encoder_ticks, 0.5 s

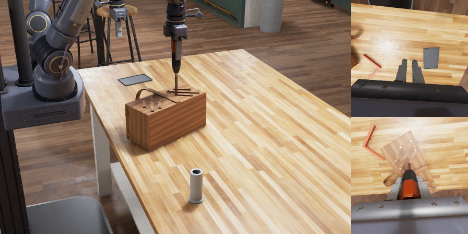R joints -14 30 -9 85 -16 67 12, 508 -201 1075, 0 0 -100, 1 -100 0, 32. L joints -9 14 -6 113 -22 56 16, 393 231 1048, 1 0 -100, 0 100 0, 11. Torso joints 580. Base. Camera -83 -1859 1673, 30 85 -44, 94 -34 -1
1892,2393,1942,3020,1862,2816,2180,32,1948,2206,1980,3332,1794,2690,2231,11,580,0,0,2048

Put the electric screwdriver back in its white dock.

1890,2379,1949,3010,1860,2838,2157,1,1948,2205,1980,3333,1793,2690,2231,11,580,0,0,2048
